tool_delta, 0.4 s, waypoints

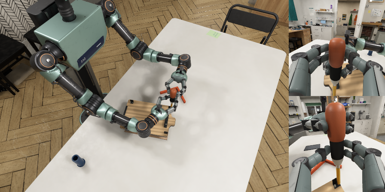R 105 880 565, 66 0 75, 75 0 -66, 23, tips 0 -20 144, 12 20 146, -12 20 146. L 111 831 573, -36 0 -93, -93 -1 36, 27, tips 0 22 145, 12 -22 146, -12 -22 146. Base. Camera 1088, -4 83 56, 100 5 0

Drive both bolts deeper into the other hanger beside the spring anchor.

R500500499500500500485t500532483i500473488m500474489 L500500500500500500485t500467483i500527488m500526489 B500500500
